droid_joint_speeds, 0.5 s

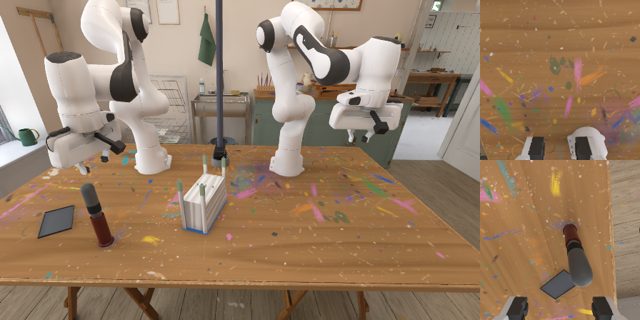R joints 26 -7 -19 134 -5 54 -66, 541 -307 284, -2 -3 -100, 97 -24 -1, 58. L joints -44 -30 23 146 13 62 -30, 430 491 330, 1 0 -100, 0 -100 0, 27. Camera 1107 108 591, -89 0 -45, -1 100 1

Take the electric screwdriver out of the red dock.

[-0.05, 0.17, -0.07, -0.05, 0.13, -0.13, -0.15, 0.27, 0.00, 0.00, 0.00, 0.00, 0.00, 0.00, 0.00, 0.66]
